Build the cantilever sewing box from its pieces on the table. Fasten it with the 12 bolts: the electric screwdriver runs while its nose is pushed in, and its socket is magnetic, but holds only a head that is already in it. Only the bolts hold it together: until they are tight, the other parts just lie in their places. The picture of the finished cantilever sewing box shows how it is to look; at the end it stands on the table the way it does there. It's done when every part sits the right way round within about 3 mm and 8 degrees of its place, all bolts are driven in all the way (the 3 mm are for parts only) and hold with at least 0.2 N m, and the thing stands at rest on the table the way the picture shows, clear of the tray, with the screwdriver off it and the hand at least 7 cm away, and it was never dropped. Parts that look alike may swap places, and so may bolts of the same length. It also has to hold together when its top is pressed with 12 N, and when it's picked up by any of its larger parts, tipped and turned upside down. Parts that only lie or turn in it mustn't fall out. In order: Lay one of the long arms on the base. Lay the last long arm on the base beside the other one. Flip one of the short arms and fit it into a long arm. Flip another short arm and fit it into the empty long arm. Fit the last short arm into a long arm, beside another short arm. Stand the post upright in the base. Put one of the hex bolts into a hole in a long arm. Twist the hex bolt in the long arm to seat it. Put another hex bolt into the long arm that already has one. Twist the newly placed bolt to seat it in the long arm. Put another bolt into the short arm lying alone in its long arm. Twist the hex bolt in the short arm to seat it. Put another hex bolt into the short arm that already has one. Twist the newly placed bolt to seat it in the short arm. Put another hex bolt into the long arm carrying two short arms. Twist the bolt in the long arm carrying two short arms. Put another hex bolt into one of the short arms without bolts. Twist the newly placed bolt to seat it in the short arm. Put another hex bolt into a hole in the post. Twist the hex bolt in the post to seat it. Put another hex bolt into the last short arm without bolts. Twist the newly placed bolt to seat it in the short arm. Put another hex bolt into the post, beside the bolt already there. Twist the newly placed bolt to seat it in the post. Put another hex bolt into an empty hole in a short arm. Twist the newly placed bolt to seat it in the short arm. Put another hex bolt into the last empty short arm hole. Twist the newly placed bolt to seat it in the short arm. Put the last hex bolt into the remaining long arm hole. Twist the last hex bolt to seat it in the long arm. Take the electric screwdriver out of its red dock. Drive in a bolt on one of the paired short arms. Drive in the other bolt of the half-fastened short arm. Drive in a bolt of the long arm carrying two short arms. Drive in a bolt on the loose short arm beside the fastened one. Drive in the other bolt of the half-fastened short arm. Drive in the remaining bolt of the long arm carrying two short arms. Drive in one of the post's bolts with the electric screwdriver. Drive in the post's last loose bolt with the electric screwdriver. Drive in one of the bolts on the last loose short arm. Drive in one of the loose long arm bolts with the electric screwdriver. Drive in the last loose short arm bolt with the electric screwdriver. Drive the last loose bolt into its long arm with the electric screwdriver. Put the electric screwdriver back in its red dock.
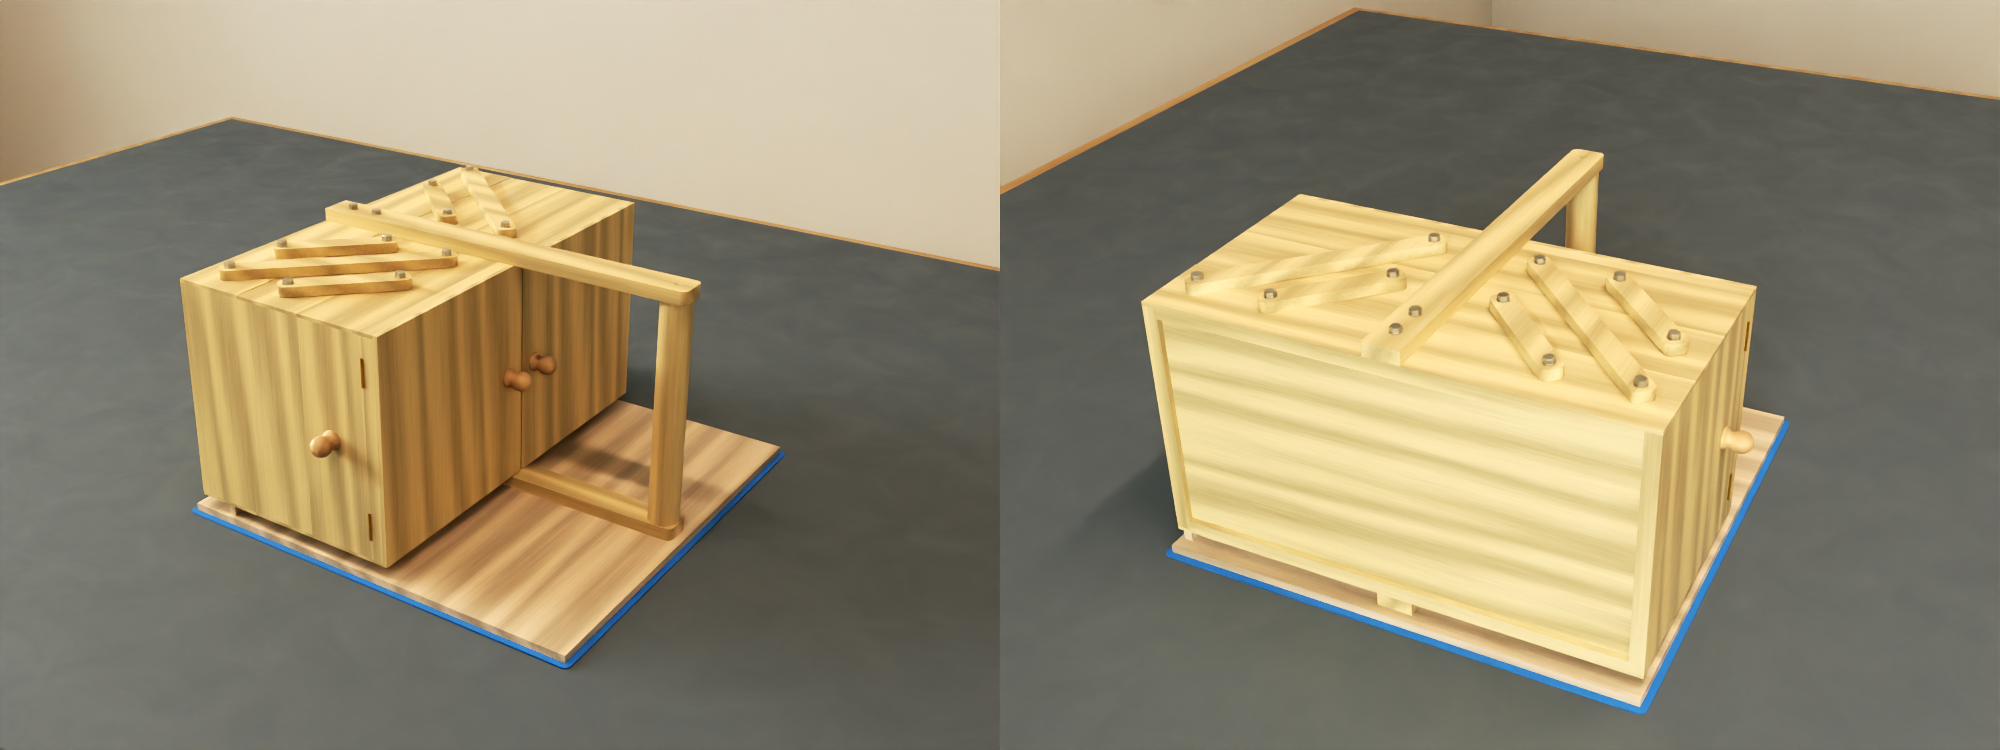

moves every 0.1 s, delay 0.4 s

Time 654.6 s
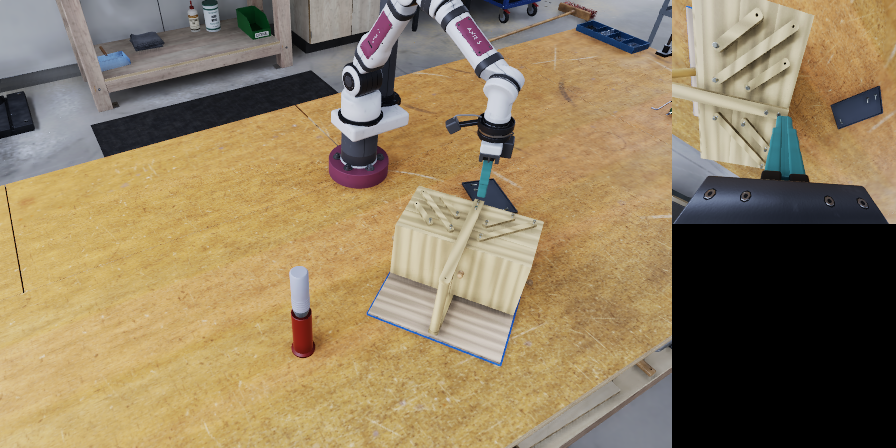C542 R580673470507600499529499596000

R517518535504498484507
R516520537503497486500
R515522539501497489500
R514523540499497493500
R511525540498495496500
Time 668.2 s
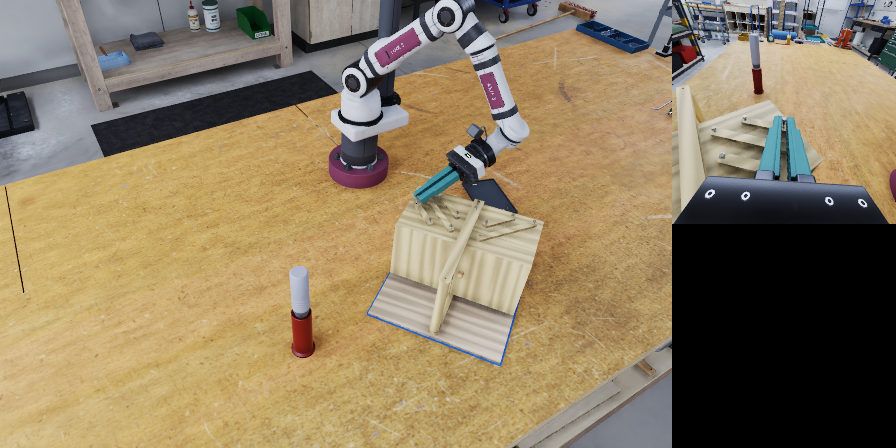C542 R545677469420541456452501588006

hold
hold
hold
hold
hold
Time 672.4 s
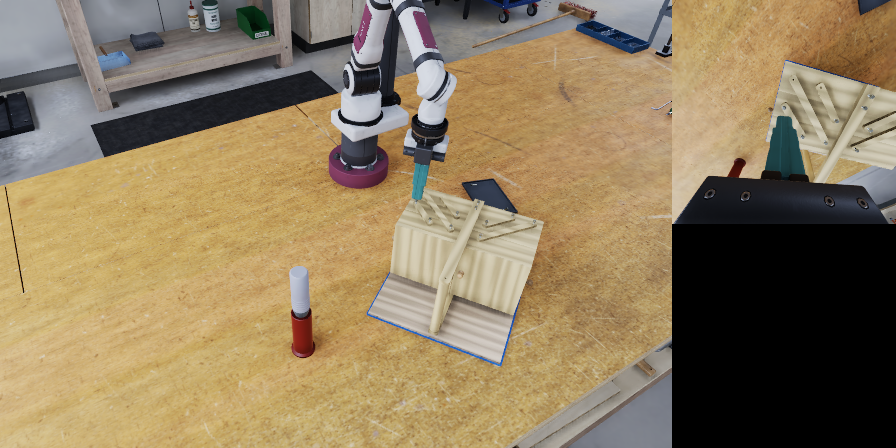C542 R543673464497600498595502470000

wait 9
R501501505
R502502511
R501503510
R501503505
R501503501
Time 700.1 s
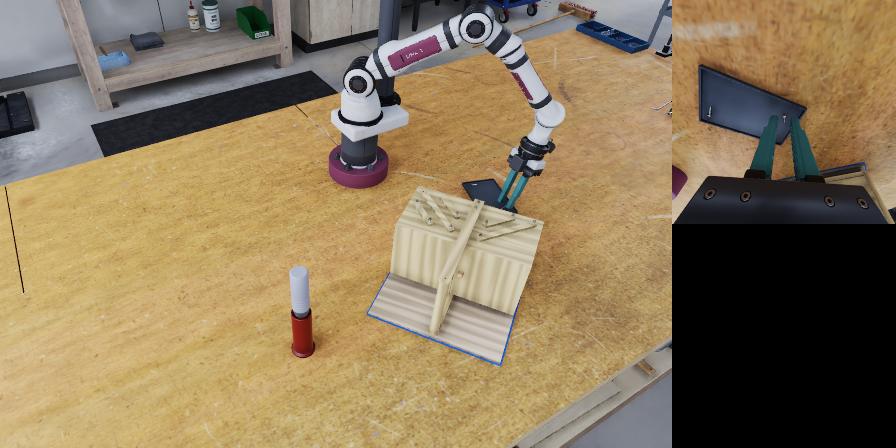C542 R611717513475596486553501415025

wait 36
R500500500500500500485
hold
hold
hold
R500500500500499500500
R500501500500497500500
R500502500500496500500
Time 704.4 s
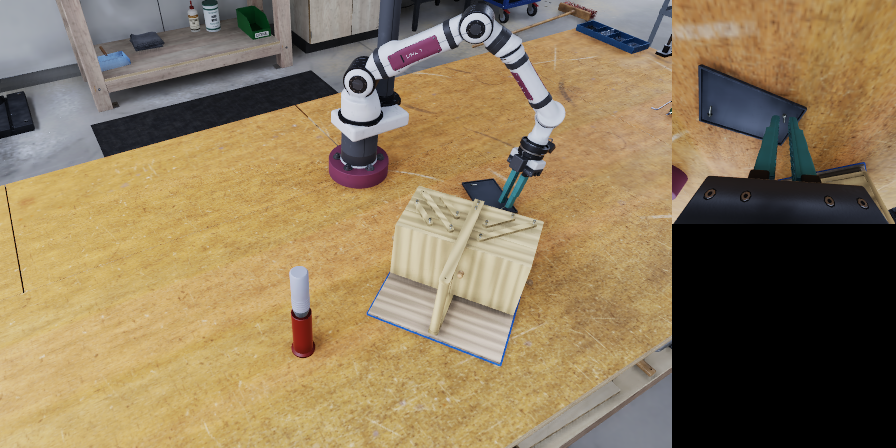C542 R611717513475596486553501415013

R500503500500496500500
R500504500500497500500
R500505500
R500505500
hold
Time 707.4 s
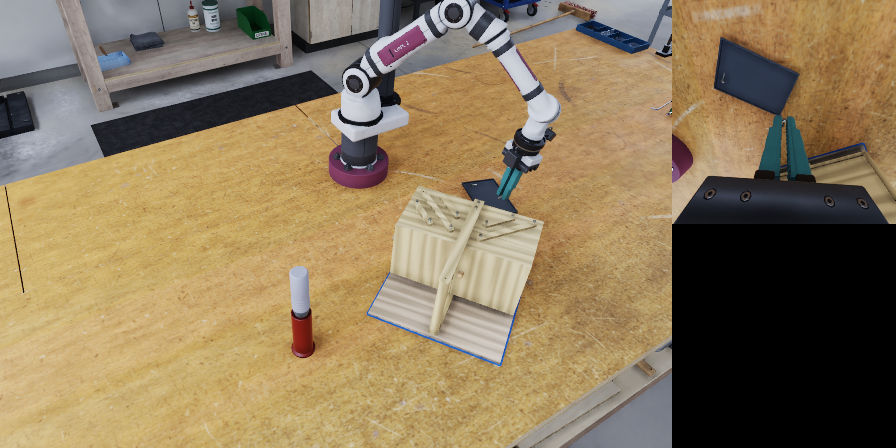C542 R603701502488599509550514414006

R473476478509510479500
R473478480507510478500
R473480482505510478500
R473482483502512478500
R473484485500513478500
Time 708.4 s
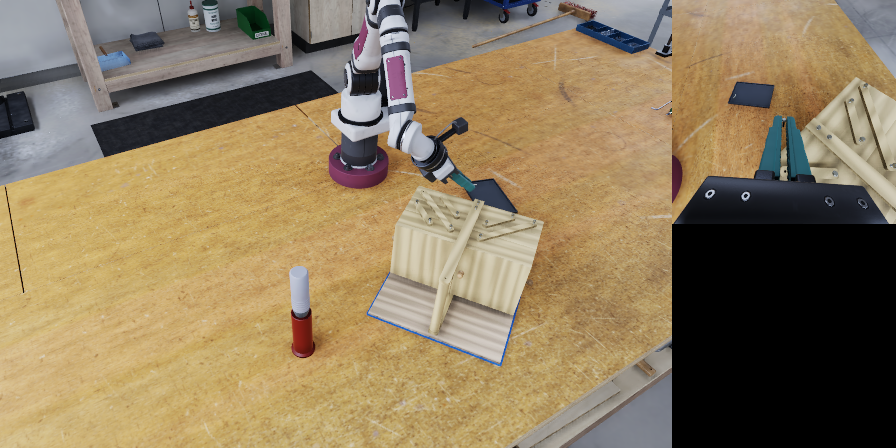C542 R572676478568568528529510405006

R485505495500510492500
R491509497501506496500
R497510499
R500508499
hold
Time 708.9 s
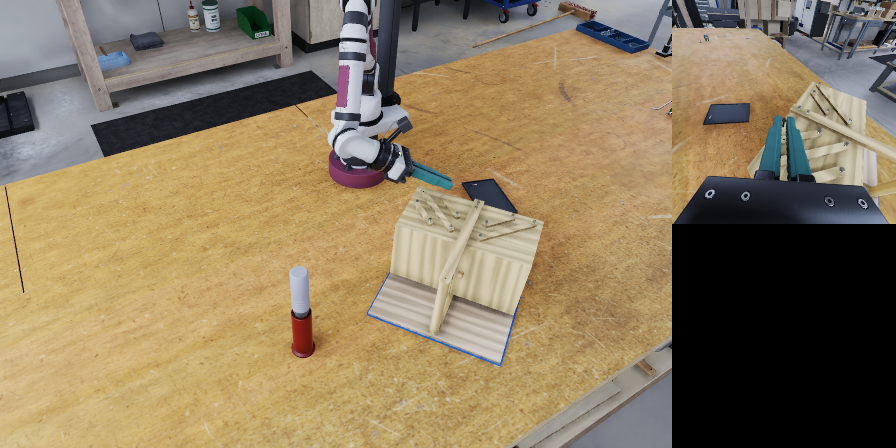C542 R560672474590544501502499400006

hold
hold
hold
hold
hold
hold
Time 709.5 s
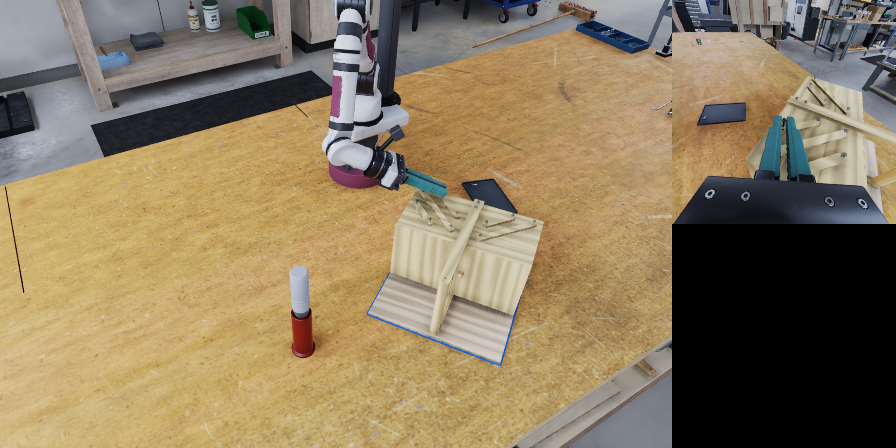C542 R559676473591542498498500400006

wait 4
R499500500501500499500
hold
R498501500500500499500
R499501500500500499500
R500501500
hold
R500501500
hold
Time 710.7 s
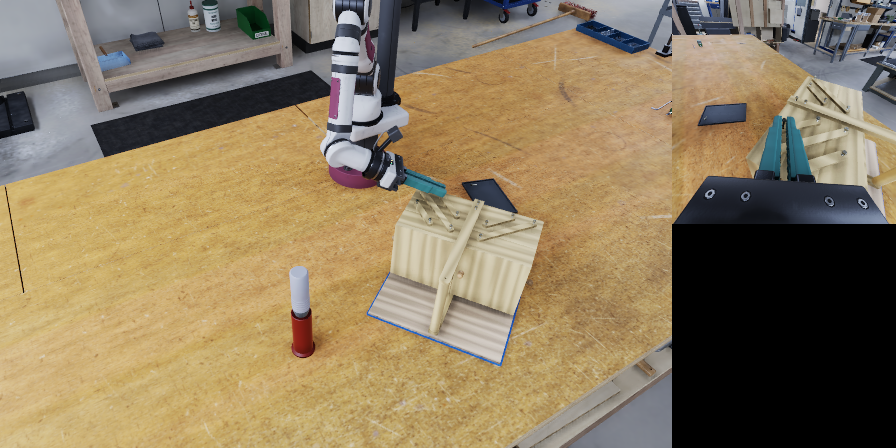C542 R558676473591541499498500400006

R500501500
R500502500
R500502500
R500502500
hold
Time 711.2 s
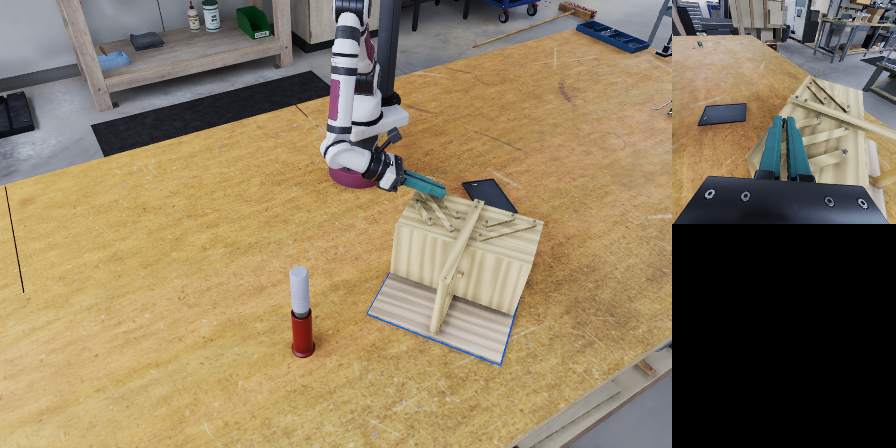C542 R558677473591540499498501400006

hold
hold
hold
hold
hold
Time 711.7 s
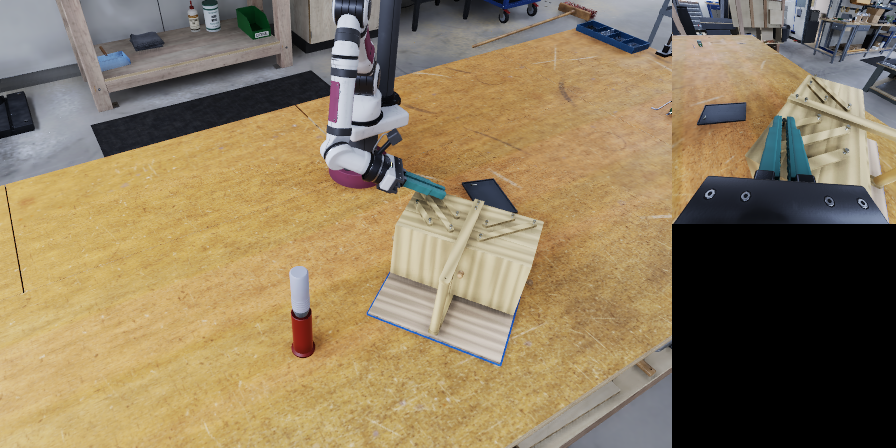C542 R558677473591540499498500400006

hold
hold
hold
hold
R500500500500500500514
R500500500500500500507
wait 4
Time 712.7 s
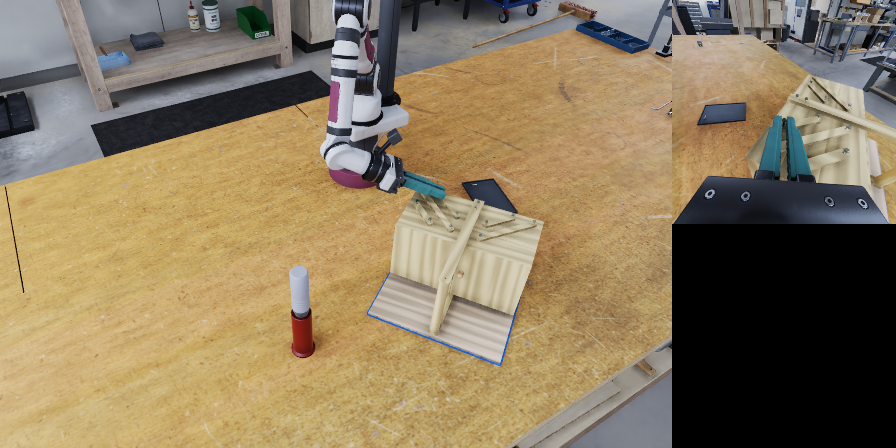C542 R558677473591540499498500400006

R500498500
R500490500498499501500
R500484500495496503500
R500486499490489508500
R500491499487483513495
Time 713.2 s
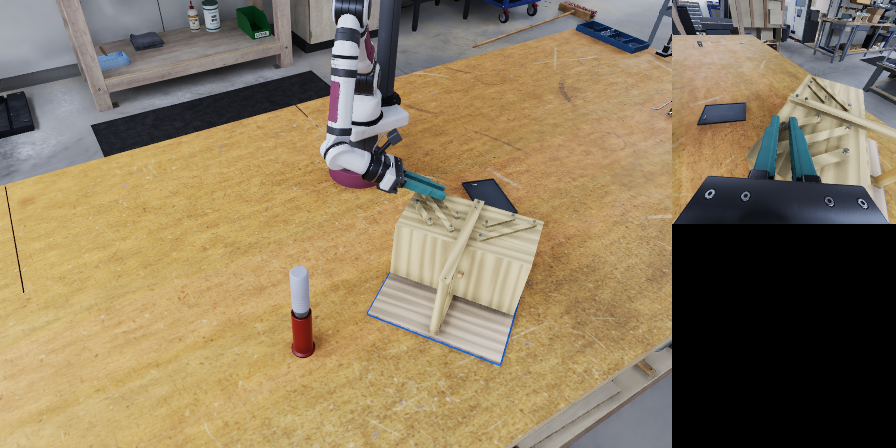C542 R558677473591540499498501400013

R500494498485480516500
R499496498484479518487
R499497498484479518500
R500498498485479518500
R500499498486480519500
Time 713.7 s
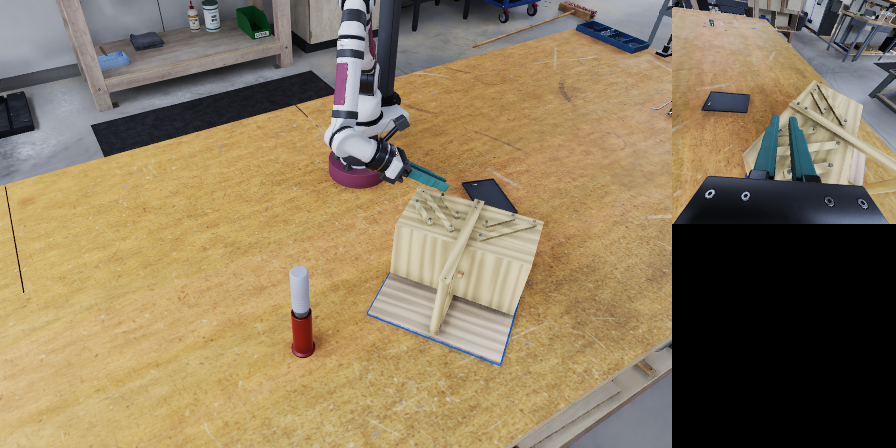C542 R558671473585552506515488402013

R499500497486480519500
R500500498486479519500
R500501498486479519500
R500503498486479518500
R500503498487479518500
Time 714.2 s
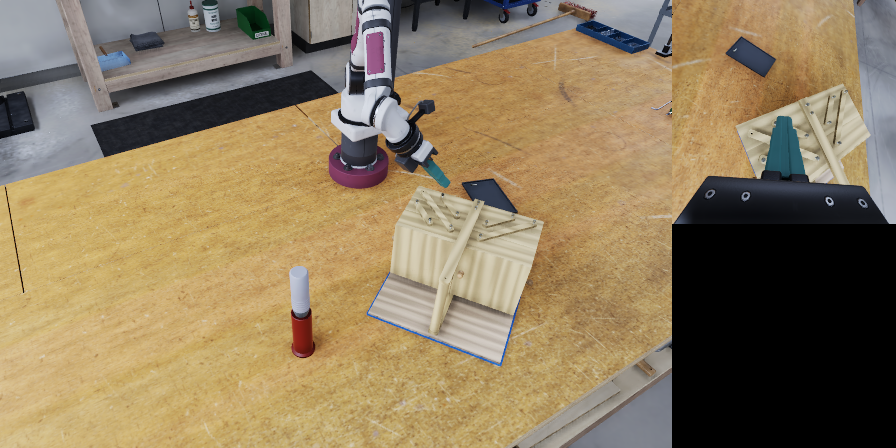C542 R558669472557581516558474423000

R499505498488480518500
R500507498490482516500
R500510499494487511500
R500511499498492507500
R500507500500497504500
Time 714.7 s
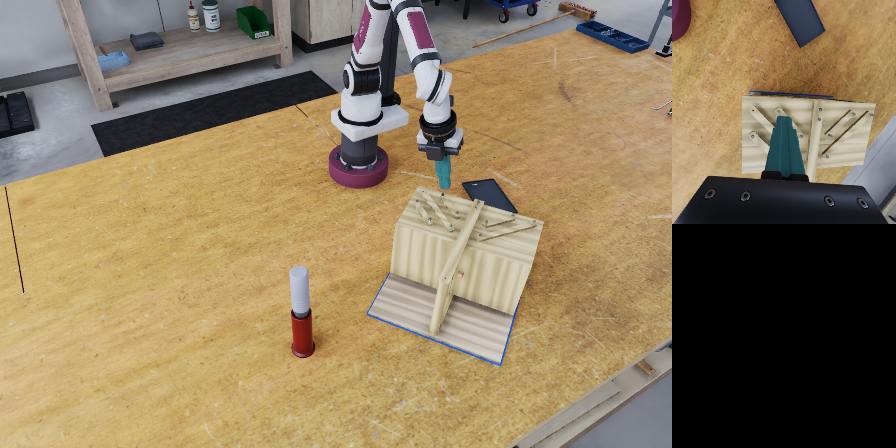C542 R559670470519598507590486460000

hold
hold
hold
hold
hold
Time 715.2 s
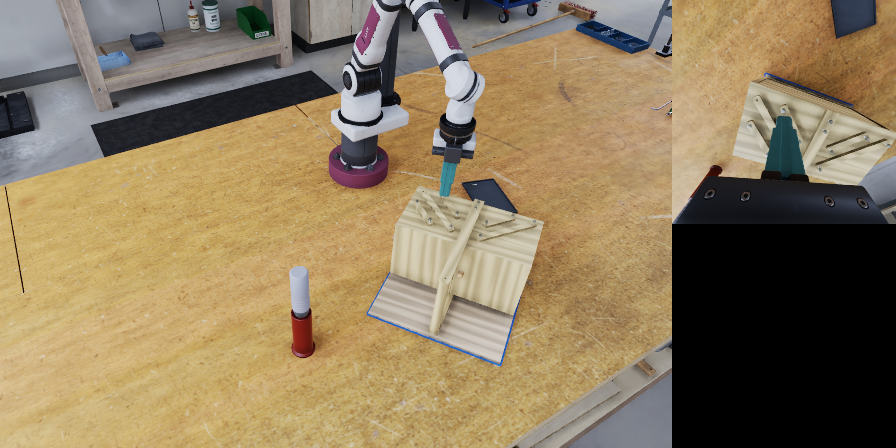C542 R559675470499600499598501481000

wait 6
R500502504
R500503510
R501503509
R501503504
R500503501
hold
R500501499
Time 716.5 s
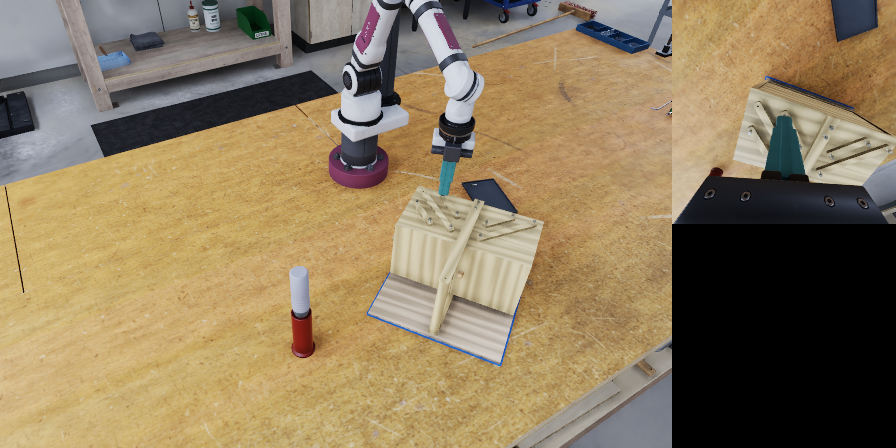C542 R559676473499600499598501481000

R500502499
hold
hold
R501502501
R501502500500499500500
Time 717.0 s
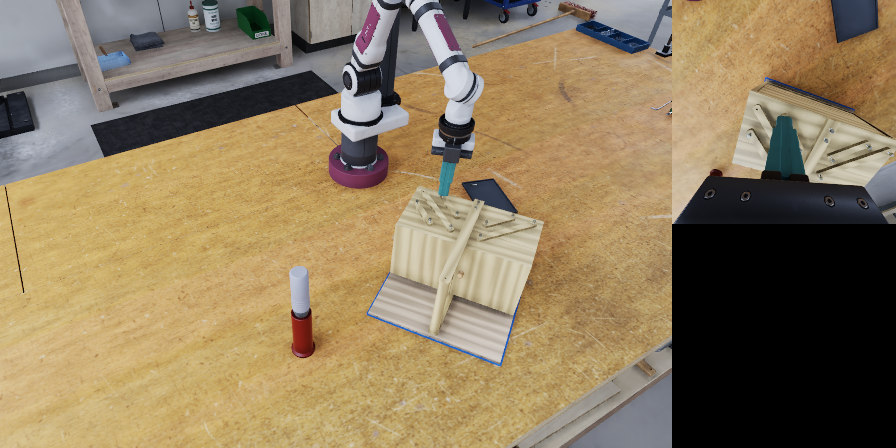C542 R559677473499600499598501481000

R500502500500484500500
R500502500500463500500
R500502500500450500500
R500502500500447500500
R500502501500447500500
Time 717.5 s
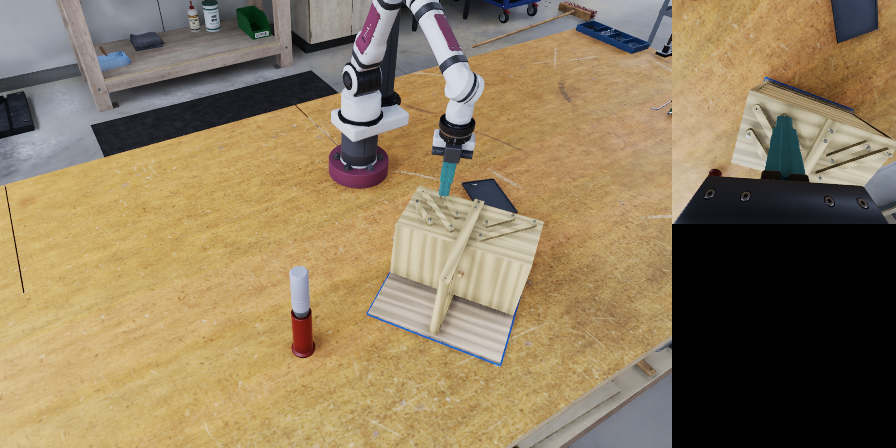C542 R559677473499600499599501485000

R500502501500447500500
R500501500500447500500
R500501500500447501500
R500501500500447501500
R500501500500447500500
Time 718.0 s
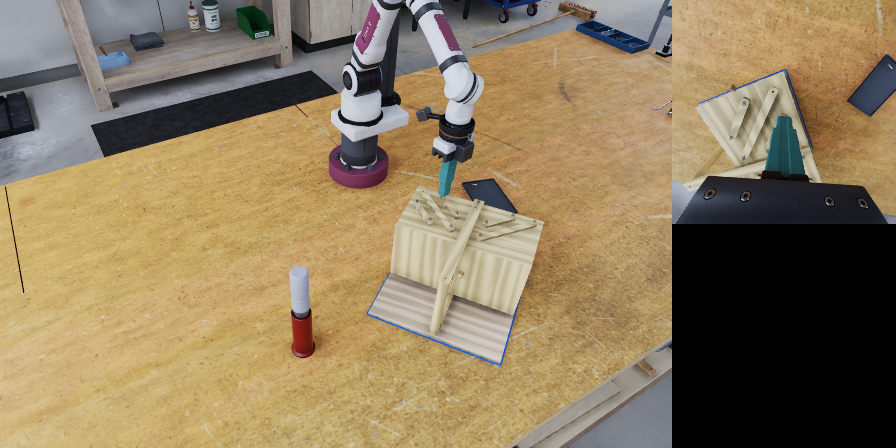C542 R560677474501600498571501570000

R500501500500447500500
R500501500500447500500
R500501500500447500500
R500501500500447500500
R500501500500447500500
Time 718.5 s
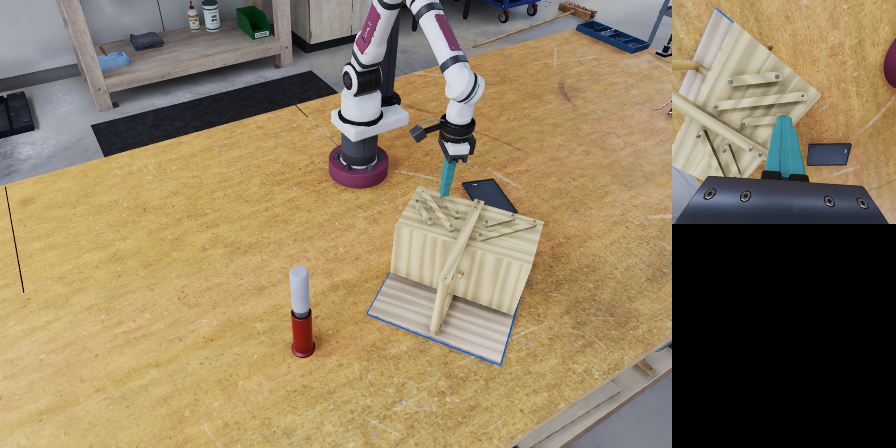C542 R560677474501600500478501598000

R500501500500448499500
R500501500500463499500
R500501500500485500500
R500501500500497500500
hold
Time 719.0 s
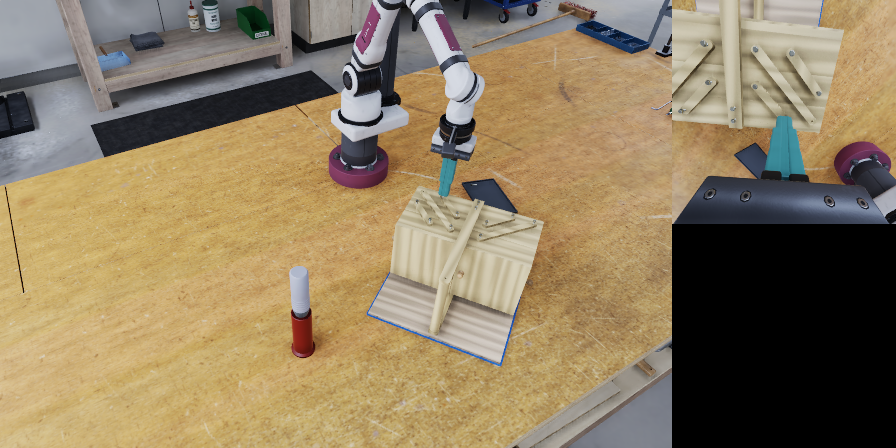C542 R559677474501600501406501533000

hold
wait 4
R500501500500512500500
R500501500500534500500
R500501500500549500500
R500501500500553500500
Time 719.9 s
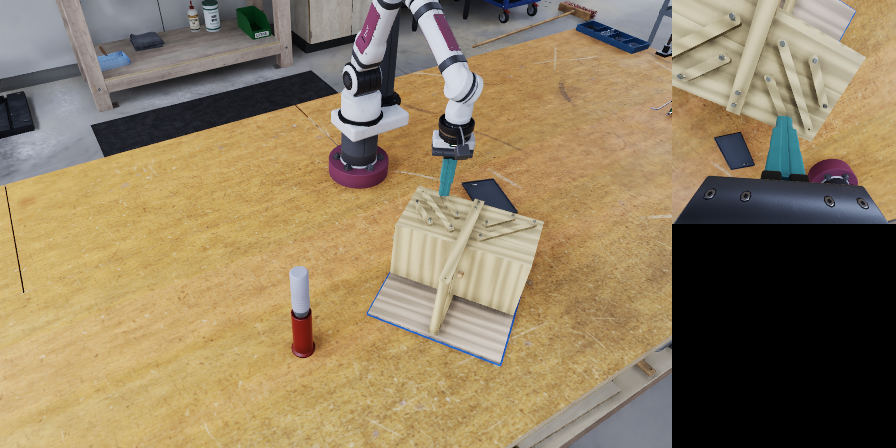C542 R559677474502600501401501510000

R500501500500554500500
R499501500500554500500
R499501500500554500500
R500502500500554501500
R500501500501554500500
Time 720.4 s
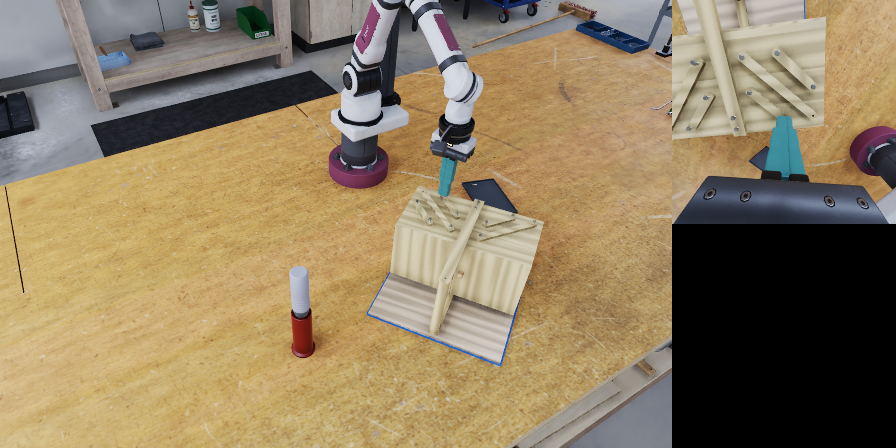C542 R559677474502600500426501567000

R500501500501554500500
R500501500500553500500
R501501501500553500500
R500501501500554500500
R500501500500554500500
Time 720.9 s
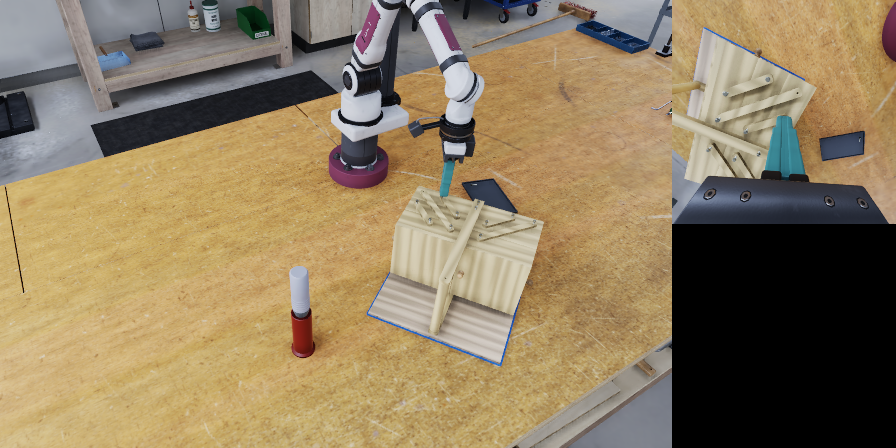C542 R560677474501600499519501598000

R500501500500554500500
R500501500500553500500
R500501500500553500500
R500501500500554499500
R500501500500554499500
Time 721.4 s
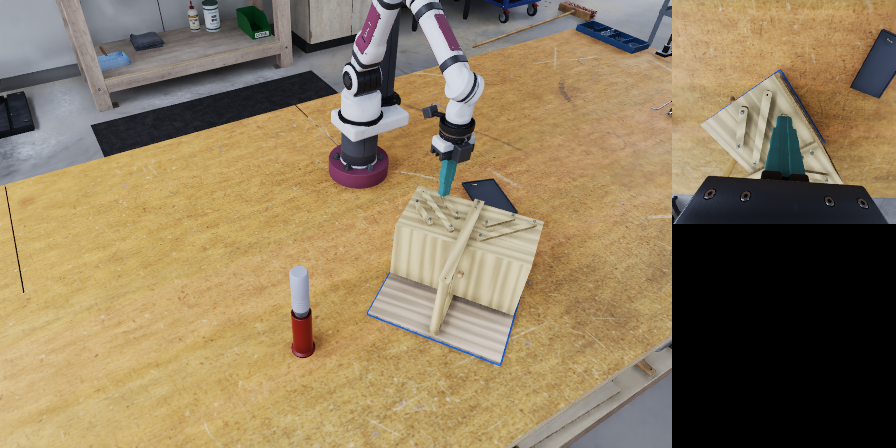C542 R560677473500600498589501545000

R500501500500553500500
R500501500500553500500
R500501500500554500500
R500501501500554500500
R500501501500554500500
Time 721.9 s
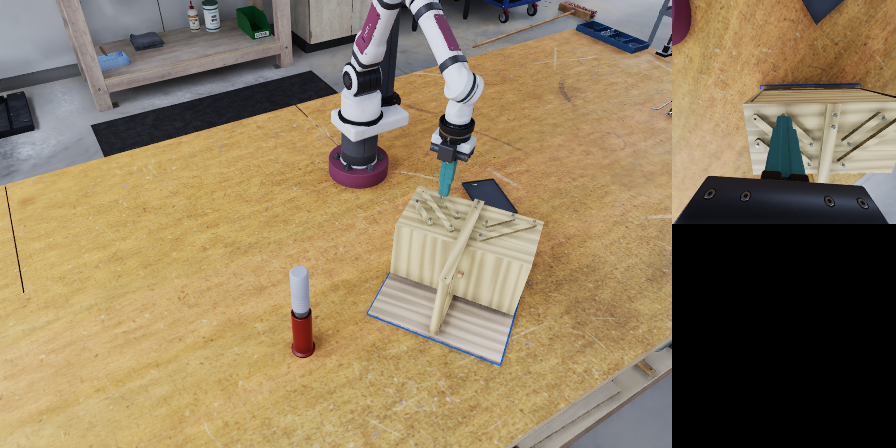C542 R559677473499600499580501439000

R500501500500553500500
R500501500500553500500
R500501500500554500500
R500502500500554500500
R500502500500542500500
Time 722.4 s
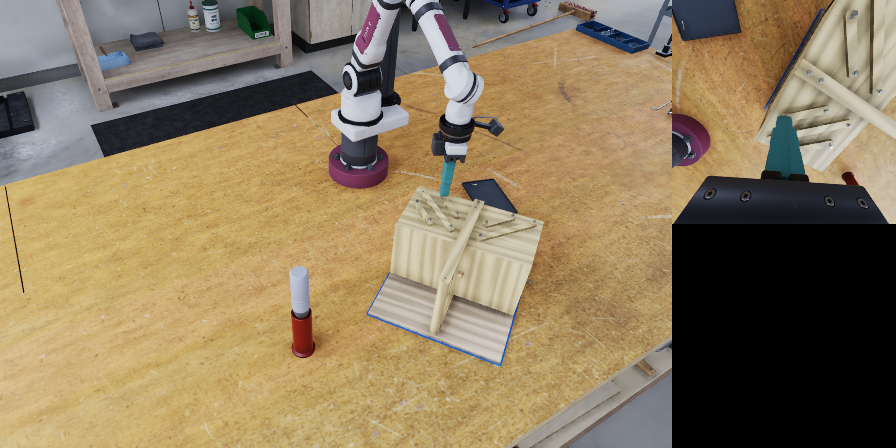C542 R559677473499600501490501400000

R500502500500520500500
hold
hold
hold
hold
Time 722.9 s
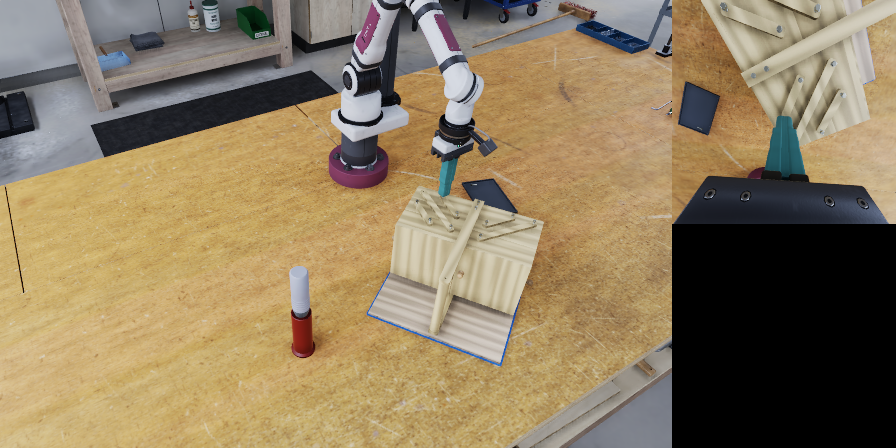C542 R559677474500600502414501449000

hold
hold
hold
hold
hold
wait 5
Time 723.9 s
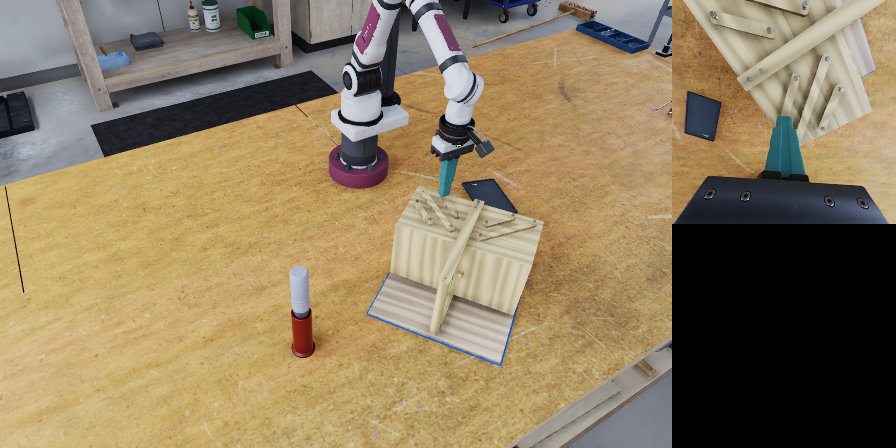C542 R559677474500600502412501453000

hold
hold
hold
hold
hold
hold
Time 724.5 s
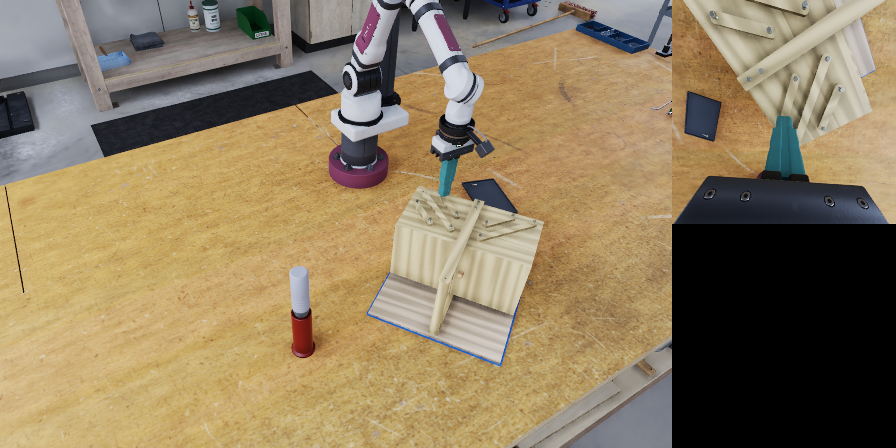C542 R559677474500600502412501453000

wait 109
R501500501
R503494503498496500500
R506488505496491500500
R511491508494480502500
R515497512492469505500
R516501513492462507500
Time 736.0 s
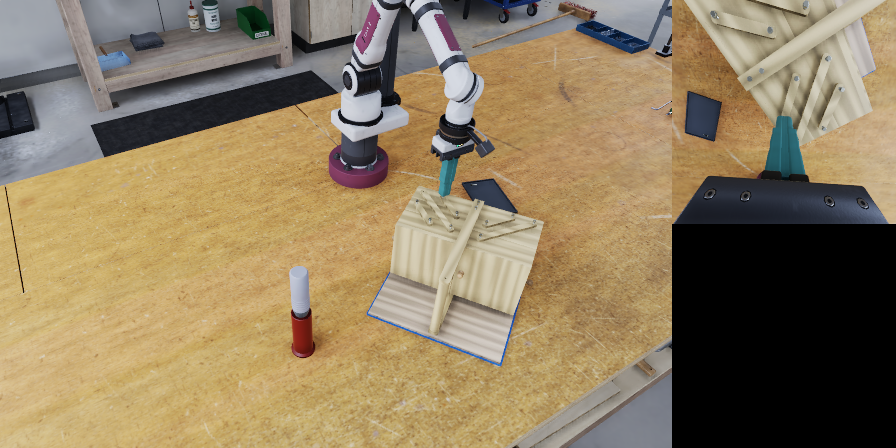C542 R559677474500600502412501452000

R516504513492460507514
R516506514493460507507
R516507515493459508500
R516507516494459508500
R516508516494459508500
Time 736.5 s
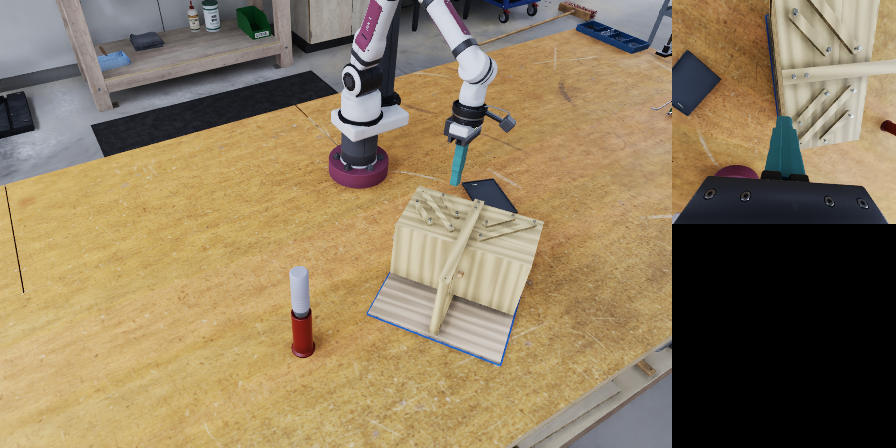C542 R566674479495599486448486416000

R515510517495459509500
R515510519495459509506
R515511519495458509500
R515511520496458509500
R514512521496458509500
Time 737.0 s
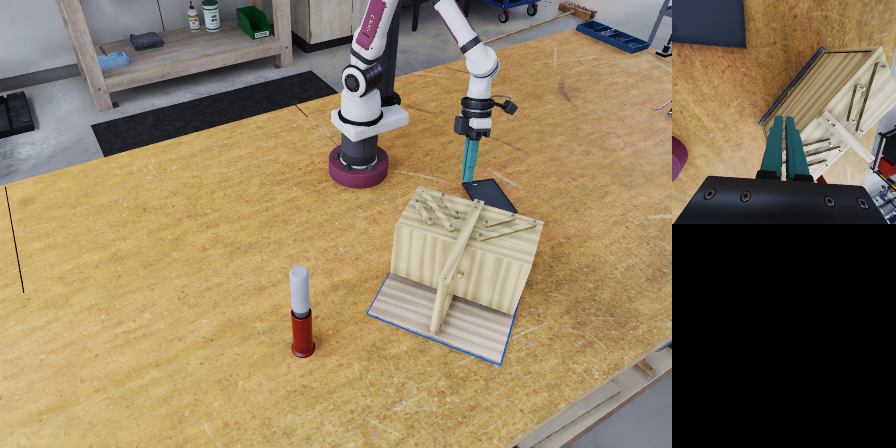C542 R575678488497595469526471408004

R513512522496458509500
R513512522496459509500
R513513523496458508500
R511515523497458508500
R510516524497459508500
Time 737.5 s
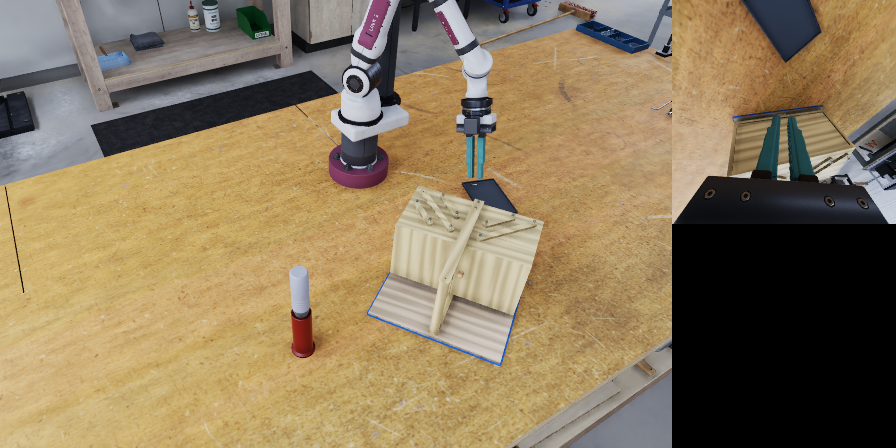C542 R583684498507592461584474453010

R510516525497459508500
R509517525497458507500
R508518524498458506500
R507518525498459506500
R506518524498460506500
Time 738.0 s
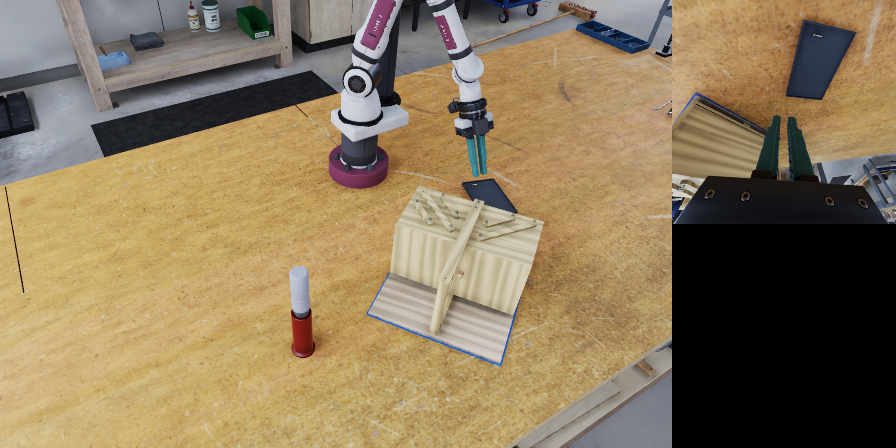C542 R590691511522591465594489531010

R505519524499459505500
R504520524500459504500
R503522523501461503500
R502526520503468504500
R502527517503477504500
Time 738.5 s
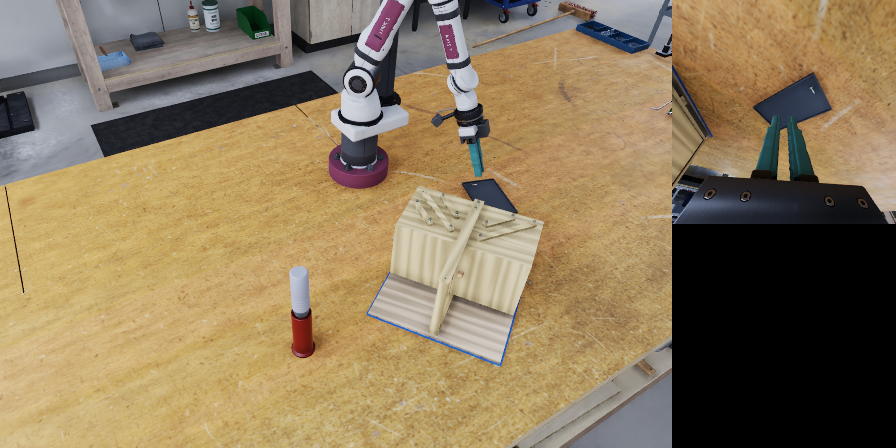C542 R594701526532593484537504593010

R501518510502488502500
R500508503
R500503499
hold
hold
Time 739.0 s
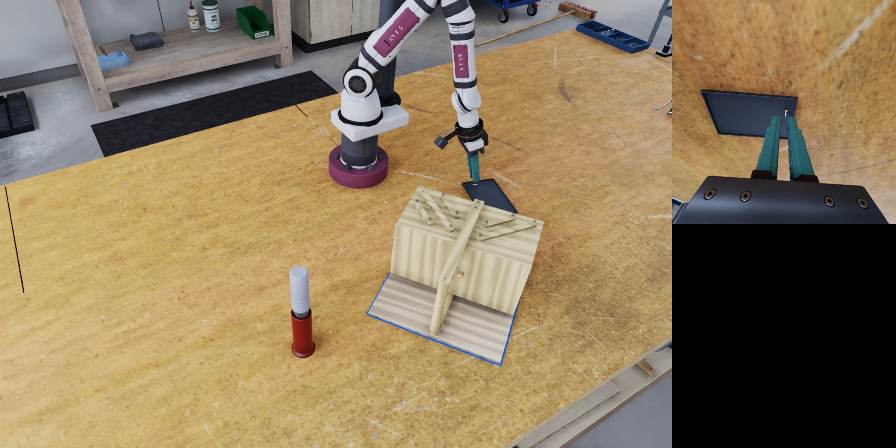C542 R596714538528596505478502598010

hold
R501500500
hold
hold
hold
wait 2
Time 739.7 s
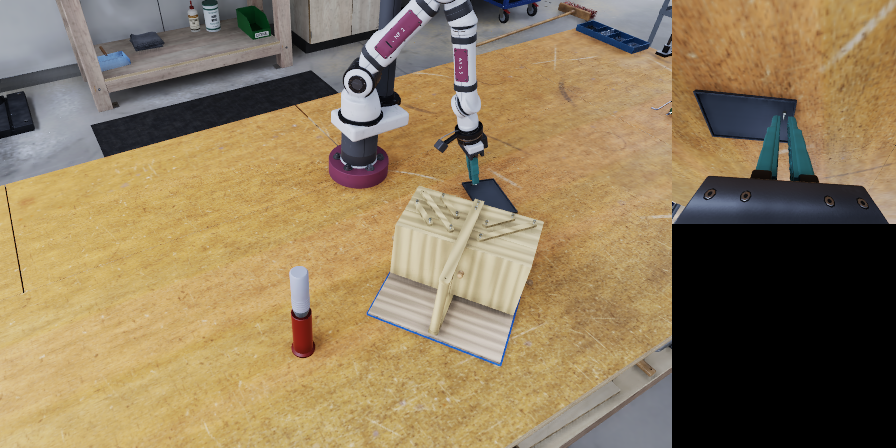C542 R596715538529596506477501597010

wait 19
R500501500
R501503500
R502505500
R502505500
R501504499
R501503498
R501502497
R501502496
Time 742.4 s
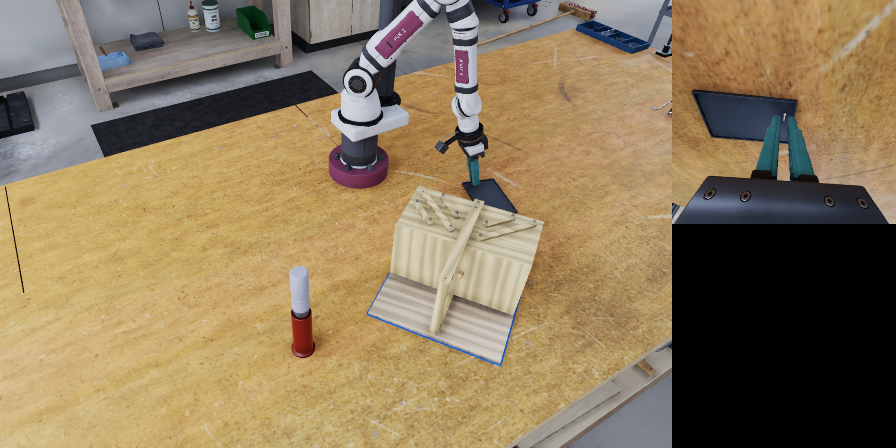C542 R596717538529596506477501597010

R501501497
R501498498
R500497499500498500500
R499498500500494500500
R499498500500491500500
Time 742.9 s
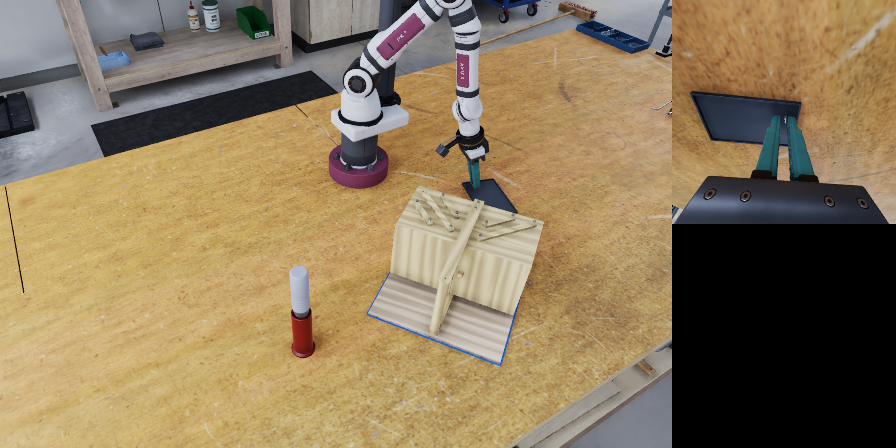C542 R597719536529596506477501597010

R498498499500489500500
R498498499500489500500
R498498500500491501500
R499499500500494501500
R500500500500497500500
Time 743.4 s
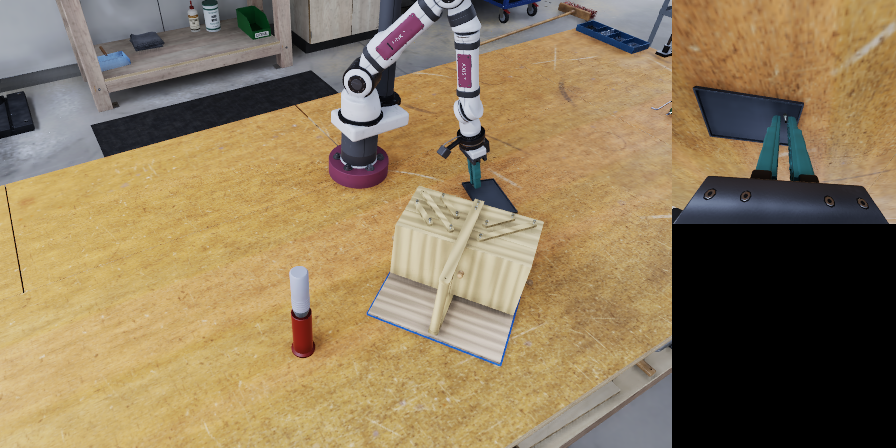C542 R597718536528596507471501596010

R500500500500499500518
hold
R500500500
hold
hold
